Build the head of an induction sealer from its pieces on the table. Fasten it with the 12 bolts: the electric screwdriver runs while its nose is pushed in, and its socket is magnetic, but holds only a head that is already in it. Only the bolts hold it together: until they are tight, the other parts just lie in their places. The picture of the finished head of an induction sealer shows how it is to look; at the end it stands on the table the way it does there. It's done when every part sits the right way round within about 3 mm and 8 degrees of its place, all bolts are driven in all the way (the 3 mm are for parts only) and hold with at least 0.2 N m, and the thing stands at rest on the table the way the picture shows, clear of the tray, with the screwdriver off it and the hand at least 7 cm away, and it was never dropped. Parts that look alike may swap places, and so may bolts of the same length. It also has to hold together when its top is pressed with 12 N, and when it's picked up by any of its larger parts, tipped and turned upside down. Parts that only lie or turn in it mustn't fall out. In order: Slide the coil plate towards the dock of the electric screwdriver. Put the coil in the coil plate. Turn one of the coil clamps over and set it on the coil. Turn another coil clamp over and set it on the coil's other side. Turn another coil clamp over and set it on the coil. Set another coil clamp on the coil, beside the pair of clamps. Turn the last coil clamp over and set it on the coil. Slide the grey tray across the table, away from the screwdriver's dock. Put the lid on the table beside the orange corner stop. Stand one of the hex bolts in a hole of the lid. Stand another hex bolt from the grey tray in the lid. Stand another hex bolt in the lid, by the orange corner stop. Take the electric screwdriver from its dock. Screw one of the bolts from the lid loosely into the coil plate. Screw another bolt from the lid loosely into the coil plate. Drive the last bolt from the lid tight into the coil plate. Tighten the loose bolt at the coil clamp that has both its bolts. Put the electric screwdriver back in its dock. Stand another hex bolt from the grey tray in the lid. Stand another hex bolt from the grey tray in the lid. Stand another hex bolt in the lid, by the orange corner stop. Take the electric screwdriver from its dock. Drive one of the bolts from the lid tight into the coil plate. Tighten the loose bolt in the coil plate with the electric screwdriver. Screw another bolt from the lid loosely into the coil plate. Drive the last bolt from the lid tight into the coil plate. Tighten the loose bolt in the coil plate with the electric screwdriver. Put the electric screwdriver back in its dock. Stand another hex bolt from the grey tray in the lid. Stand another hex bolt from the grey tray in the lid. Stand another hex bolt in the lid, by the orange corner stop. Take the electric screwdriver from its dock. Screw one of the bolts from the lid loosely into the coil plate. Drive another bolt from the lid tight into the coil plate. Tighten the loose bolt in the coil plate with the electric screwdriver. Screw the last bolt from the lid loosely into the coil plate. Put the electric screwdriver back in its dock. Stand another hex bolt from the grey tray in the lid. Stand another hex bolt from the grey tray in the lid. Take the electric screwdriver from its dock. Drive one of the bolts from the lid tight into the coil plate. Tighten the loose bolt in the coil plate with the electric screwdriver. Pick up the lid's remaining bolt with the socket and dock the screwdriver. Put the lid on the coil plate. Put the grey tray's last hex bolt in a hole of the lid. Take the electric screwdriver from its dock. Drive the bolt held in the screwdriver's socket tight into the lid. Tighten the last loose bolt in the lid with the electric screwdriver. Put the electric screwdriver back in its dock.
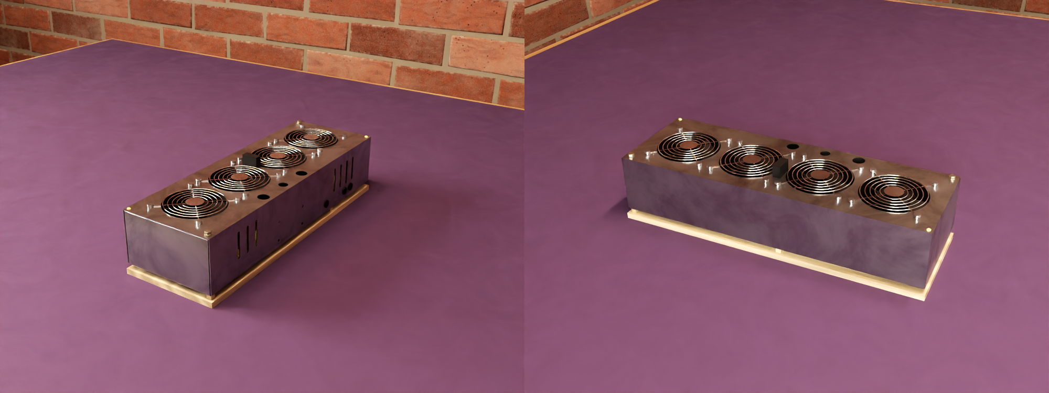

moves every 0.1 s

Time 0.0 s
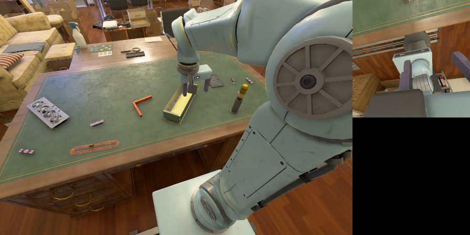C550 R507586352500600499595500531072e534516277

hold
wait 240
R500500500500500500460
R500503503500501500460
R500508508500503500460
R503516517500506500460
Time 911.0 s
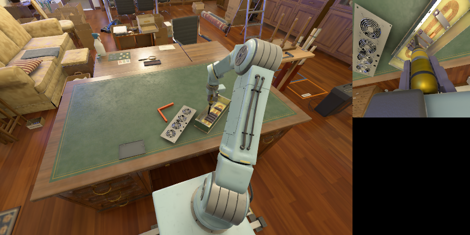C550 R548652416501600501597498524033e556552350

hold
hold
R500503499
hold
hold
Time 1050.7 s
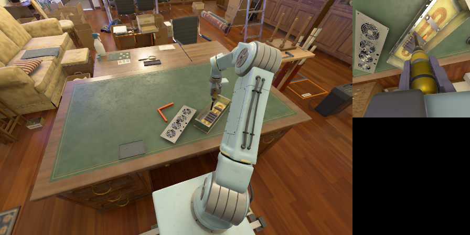C550 R552646421502600496597499524032e558555352

hold
hold
hold
hold
hold
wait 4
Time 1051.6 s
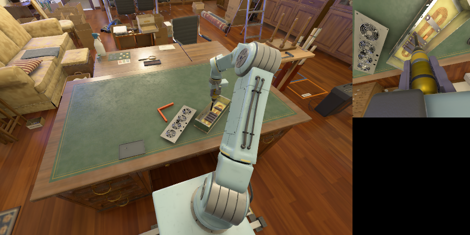C550 R553647421502600496597499524032e558555352

hold
hold
hold
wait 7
R500500500
R499503501
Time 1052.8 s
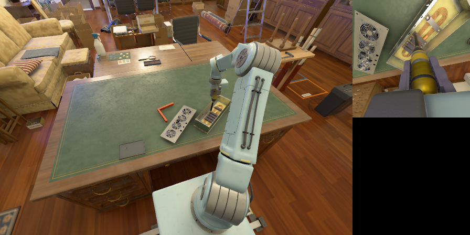C550 R553647421502600496597499524032e558555352

R499505501
R499505501
R499504501
R499503501
R499502500
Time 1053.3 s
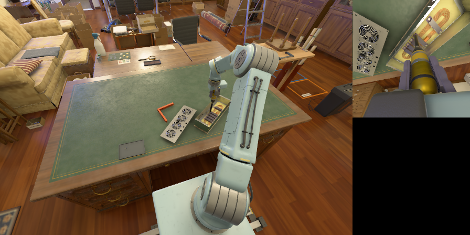C550 R552650422502600496597499524032e558557354

R500502500
hold
R500503500
R500503500
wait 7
R500501500
R500499500
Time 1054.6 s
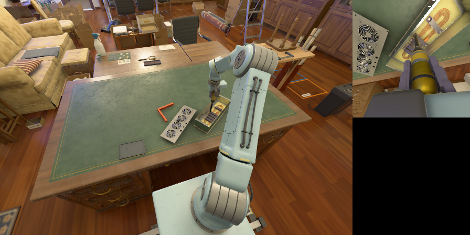C550 R552650422503600496597498524032e557557354

hold
hold
R500501500
R500502500
hold
hold
R500502500
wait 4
R500500500
R500499500
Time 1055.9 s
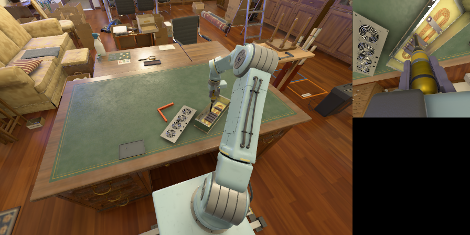C550 R552650422502600496597498524032e557557354

R500499499
hold
R499500500
R499501500
hold
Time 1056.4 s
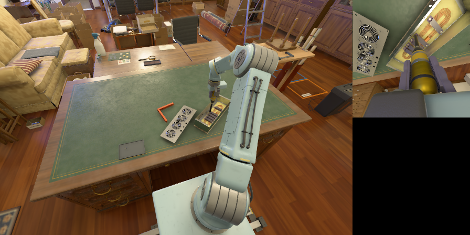C550 R552650422502600496597499524032e557557354

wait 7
R500500499
hold
R500500499
R500501500
R500502500
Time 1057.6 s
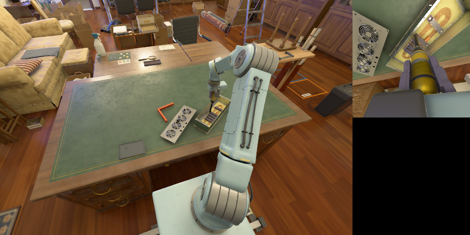C550 R552651421502600497597499524032e557557354

R501502500
R500504500
R500505500
R499505500
R500505499
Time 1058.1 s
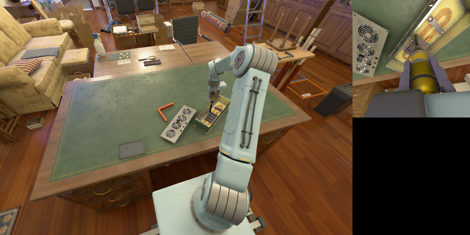C550 R551652422502600497597498524032e557557354

hold
hold
hold
hold
hold
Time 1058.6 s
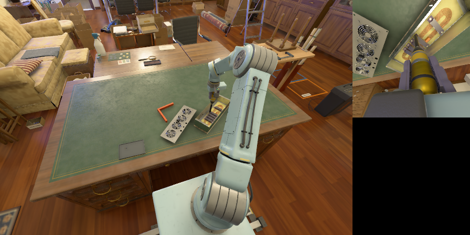C550 R551652422503600497597498524032e557557354

hold
R500503500
hold
hold
hold
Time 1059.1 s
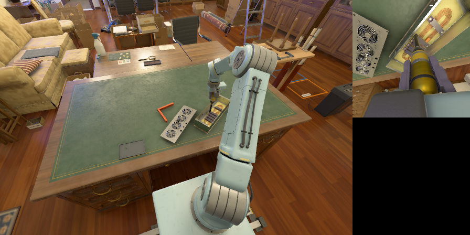C550 R551652422503600497597498524032e557558354

hold
hold
hold
hold
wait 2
R501504500
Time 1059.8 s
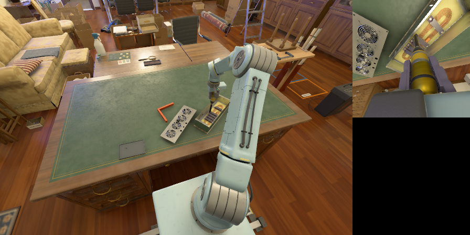C550 R551652422503600497597498524032e557558354

R501505500
hold
hold
R500504500
hold
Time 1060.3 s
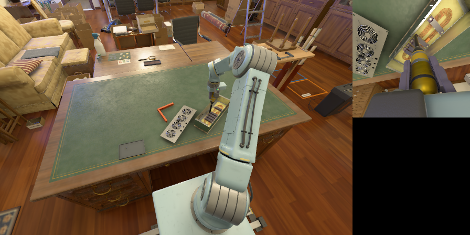C550 R551652422503600497597498524032e557558355

hold
hold
hold
R501505500
hold
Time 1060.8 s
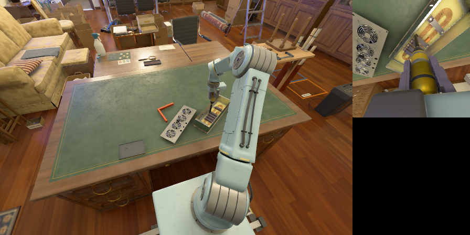C550 R551653422503600496597498524032e557558355

hold
R500504500
hold
hold
R500505500
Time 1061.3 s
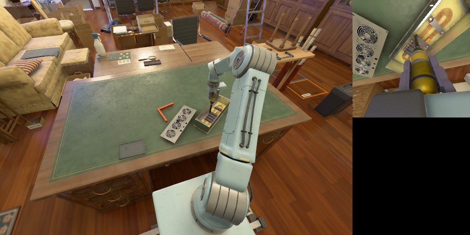C550 R551653422503600496597498524032e557558355

hold
hold
hold
hold
hold
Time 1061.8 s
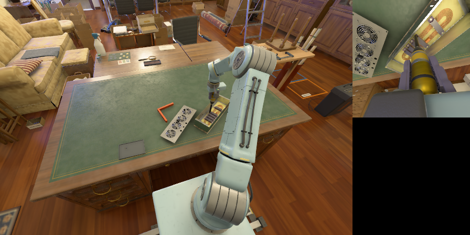C550 R551653422503600496597498525032e557558355

hold
hold
hold
hold
hold
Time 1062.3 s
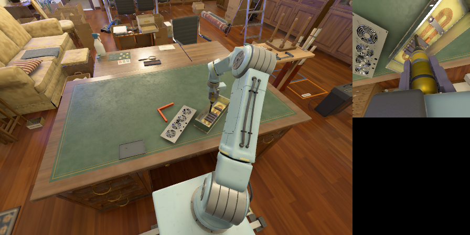C550 R551653422503600496597498524032e557558355

hold
hold
hold
hold
R501502500
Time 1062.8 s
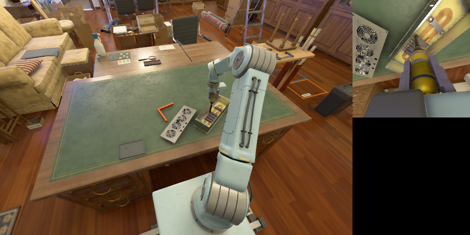C550 R551653422503600496597498524032e557558355

R501500500
R501500500
hold
R501503500
R501506500
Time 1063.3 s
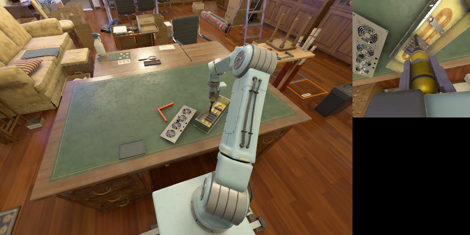C550 R552653422502600496597499524032e557558355

R501507500
hold
hold
hold
hold
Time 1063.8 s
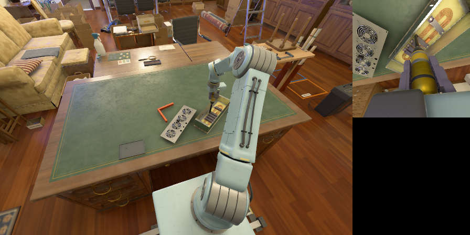C550 R552653422502600496597499524032e557558355

hold
hold
hold
hold
R501503500
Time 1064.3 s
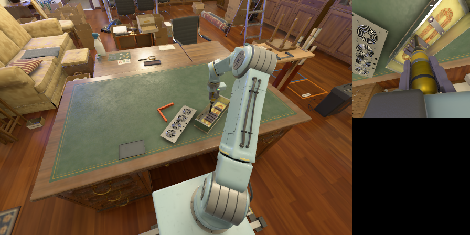C550 R552653422502600496597499524032e557558355

R501500500
R501497500
R501498501
R501497501
hold
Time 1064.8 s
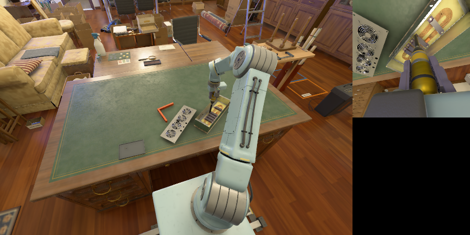C550 R552652422502600496597499524032e558558354

R500497500
hold
hold
hold
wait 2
R500496499
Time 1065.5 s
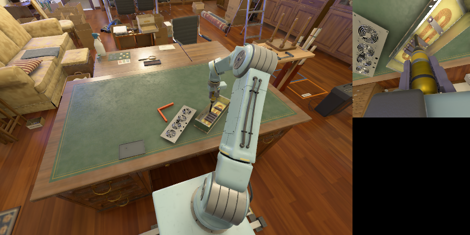C550 R552652422502600496597499524032e557558354

R501492499
R506491495
R513492490501500500500
R519494484501500501500
R523497481
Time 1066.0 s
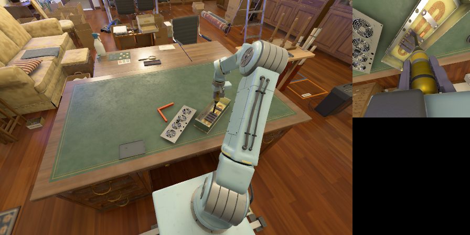C550 R558648417501600498597499524032e560553350

R522499482501500501500
R516499486
R510498492
R504499497
hold
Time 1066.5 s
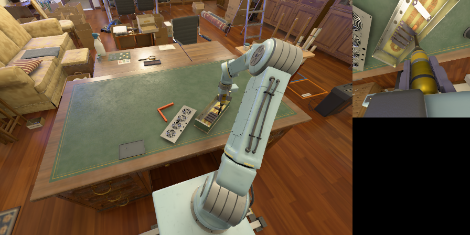C550 R564648412500600498597500524032e565550345

hold
hold
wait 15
R501501499
R502503498
R503505499
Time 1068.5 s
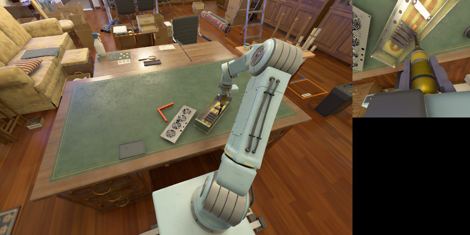C550 R565649411500600498597500524032e565550345

R502506500
R501505501
R500504501
R500502501
hold
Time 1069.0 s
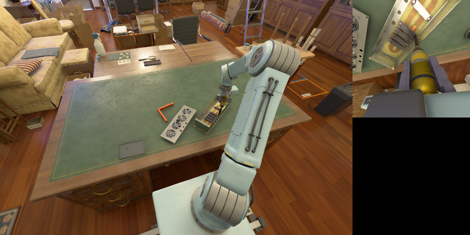C550 R565651412501600498597500524032e566552346

hold
hold
hold
hold
R499501500
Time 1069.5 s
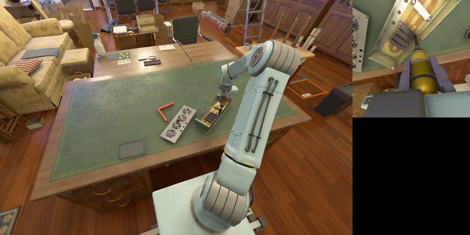C550 R565651412501600498597500524032e565552346

R498501499
R496501498
R499501501
R502501505
R500501503
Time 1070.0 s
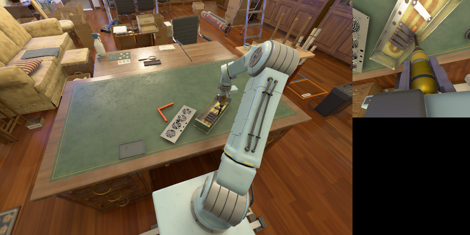C550 R565651412500600498597500524032e565552347

R496502499
R497502500
R501501504
R502501502
R501501499
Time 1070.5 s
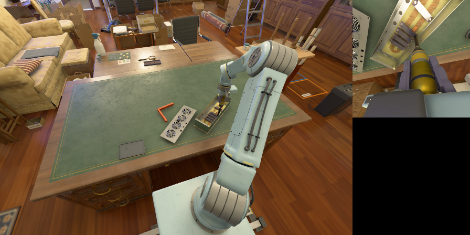C550 R564651412501600497597500524032e565553347

hold
hold
hold
hold
hold
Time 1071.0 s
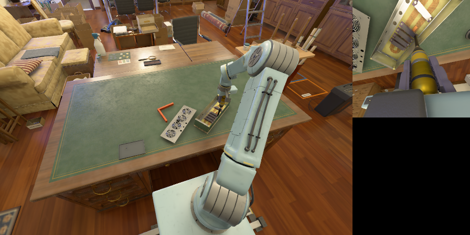C550 R564651412501600498597500524032e565552347

hold
hold
hold
R501501500
hold
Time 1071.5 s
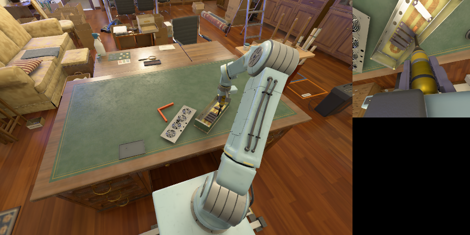C550 R564651412500600498597500524032e565552347

hold
R500501500
hold
hold
hold
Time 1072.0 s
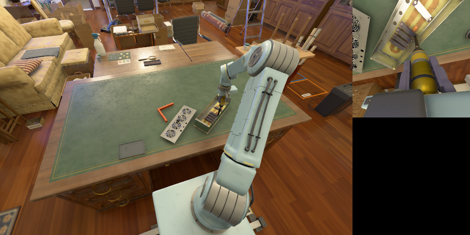C550 R564651412501600498597500524032e565552347

R501501499
R502501498
R500501498
R497501501
R496501502
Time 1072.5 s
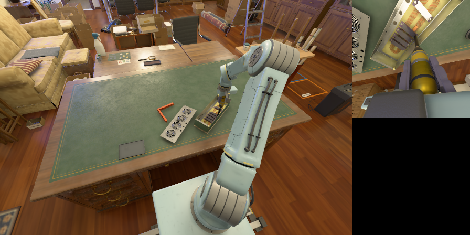C550 R564651412501600498597499524032e565552347

R501500500
R504500499
R501500502
R498499503
R501498501
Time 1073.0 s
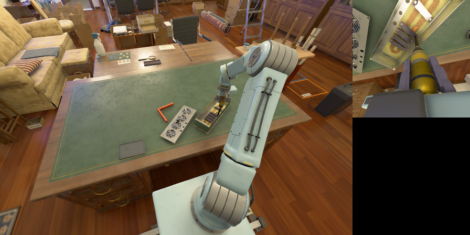C550 R564652412501600497597500524032e565552347

R504497498
R502497499
R499497500
hold
R499498500
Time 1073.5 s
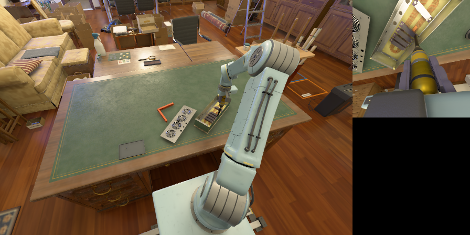C550 R564651412501600498597500524032e565552347

hold
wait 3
R500499500
R501497500
R501494500
R500490501
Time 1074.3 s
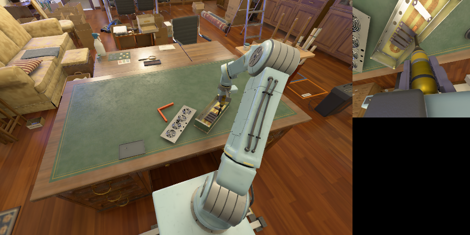C550 R564650412500600498597500524032e565551346

R499491501e503498497
hold
hold
hold
hold
hold
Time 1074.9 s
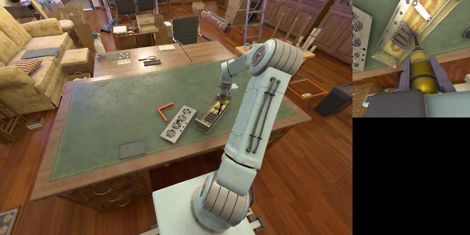C550 R564648412500600498597500524032e566551345

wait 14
R500500499
R501502498
R502504498
R502506498
R500506499
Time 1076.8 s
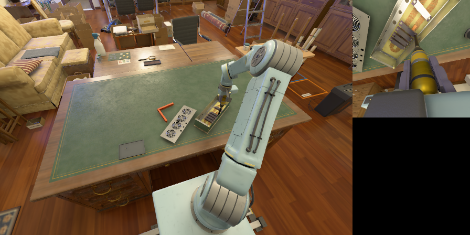C550 R565650411500600498597500524032e566551346

R499504499
R499502500
hold
hold
hold
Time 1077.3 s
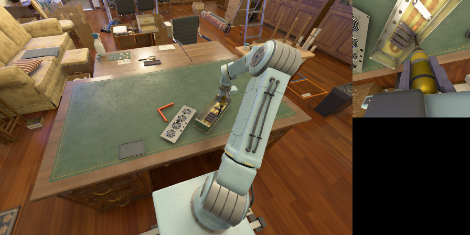C550 R564651411501600498597500524032e566552346

hold
hold
hold
R501501501
R502501503
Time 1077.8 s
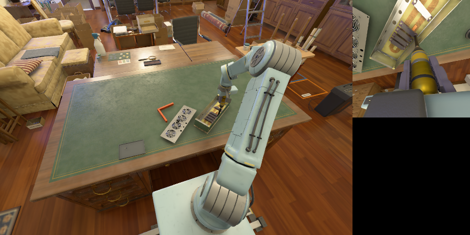C550 R565651412501600498597500524032e566552346

hold
R499501499
R498501498
R500501502
R501501504
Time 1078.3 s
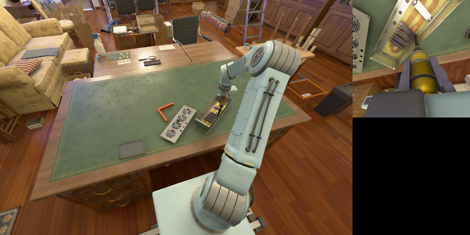C550 R564651412500600498597500524032e566552347

R499501501
R498501498
R500500499
hold
hold
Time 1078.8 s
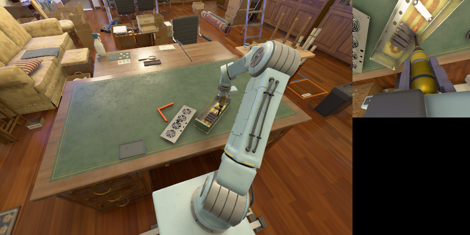C550 R564652412500600498597500524032e566552347

hold
R501500500500500500500
hold
hold
hold
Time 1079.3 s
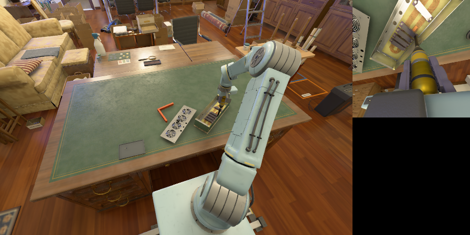C550 R564652412500600498597501524032e566553347

hold
hold
R500501500
R500503500
R499505500
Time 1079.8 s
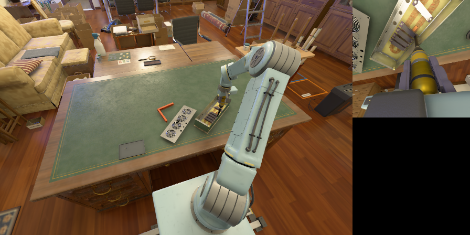C550 R564652412500600498597500524032e566553347

R499505499
R499504499
hold
R500504500
hold
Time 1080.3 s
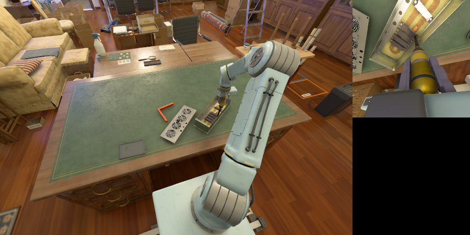C550 R564653412501600498597500524032e566553347

hold
R499504500
hold
R500504500
hold
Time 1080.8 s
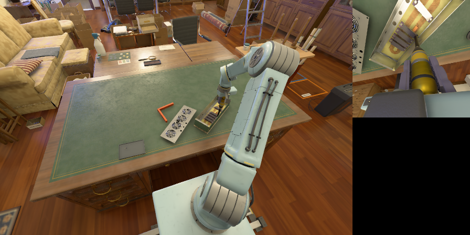C550 R564653412501600498597500524032e566553347

hold
R500504500
hold
hold
hold
